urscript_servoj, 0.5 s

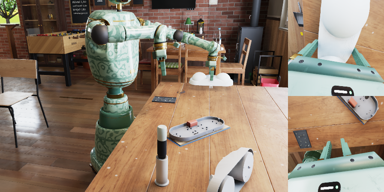R joints 97 53 -90 110 115 -103 67, 488 -250 246, 15 0 -99, 37 -93 6, 30. L joints 79 36 -85 52 109 -92 60, 598 354 93, 0 0 -100, 29 -96 0, 107. Torso joints 332. Base. Camera 981 -1393 542, -45 83 -32, 88 47 -2
servoj([1.6981, 0.9290, -1.5711, 1.9180, 2.0141, -1.8041, 1.1731]) # right
rq_move(184) # right
servoj([1.3853, 0.6331, -1.4849, 0.9084, 1.9075, -1.6060, 1.0518]) # left
rq_move(7) # left
set_torso([0.332])
set_base([0.000, 0.000, 0.0000])

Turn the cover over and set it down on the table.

servoj([1.6982, 0.9298, -1.5714, 1.9186, 2.0142, -1.8046, 1.1732]) # right
servoj([1.3865, 0.6338, -1.4847, 0.9100, 1.9096, -1.6089, 1.0535]) # left
rq_move(30) # left
set_base([0.000, 0.002, -0.0283])
